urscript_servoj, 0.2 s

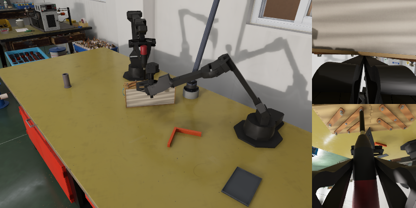R joints 59 -23 117 0 38 1, 260 -139 267, 38 63 -67, -85 53 1, 36. L joints 50 40 74 77 72 -109, 272 -75 135, -58 -75 -31, 79 -61 -1, 0. Camera 1002 781 664, -58 -64 -50, -74 67 1
servoj([1.0292, -0.4017, 2.0488, -0.0056, 0.6629, 0.0171]) # right
rq_move(117) # right
servoj([0.8700, 0.6973, 1.2888, 1.3498, 1.2583, -1.9095]) # left
rq_move(255) # left

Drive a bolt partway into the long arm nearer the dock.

servoj([1.0277, -0.4018, 2.0488, -0.0009, 0.6629, 0.0104]) # right
rq_move(155) # right
